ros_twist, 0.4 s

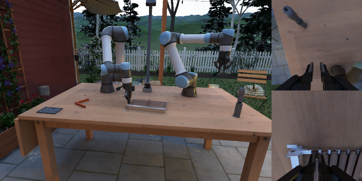R 440 -127 50, 1 9 -100, -99 13 1, 6. L 337 573 290, -1 0 -100, -13 -99 0, 18. Camera 1563 51 470, -95 -11 -28, -11 99 1

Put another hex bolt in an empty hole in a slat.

right_twist: {linear: {x: -0.003, y: -0.004, z: -0.014}, angular: {x: -0.02, y: 0.07, z: -0.02}}
right_gripper: {position: 0.000}
left_twist: {linear: {x: 0.000, y: 0.000, z: 0.000}, angular: {x: 0.00, y: 0.00, z: 0.00}}
left_gripper: {position: 0.018}
